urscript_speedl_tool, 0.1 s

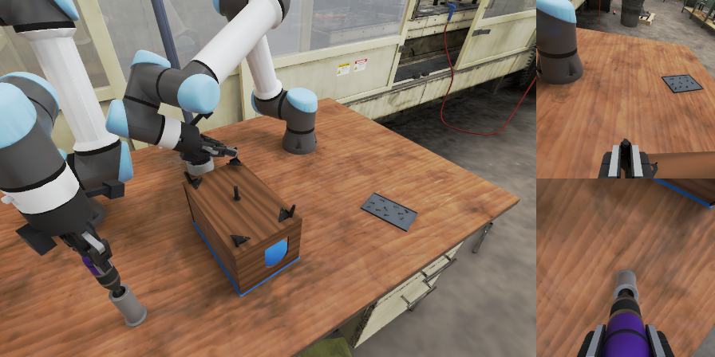R -312 405 279, 0 100 0, 86 0 -50, 34. L -119 421 636, 78 54 32, 48 -17 -86, 7. Camera 1394, -1 64 77, 100 2 0

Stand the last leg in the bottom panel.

speedl(in_tool([0.000, 0.000, 0.000, 0.00, 0.00, 0.00]), a=5) # right
rq_move(184) # right
speedl(in_tool([-0.016, -0.007, 0.012, 0.00, 0.00, 0.00]), a=5) # left
rq_move(255) # left
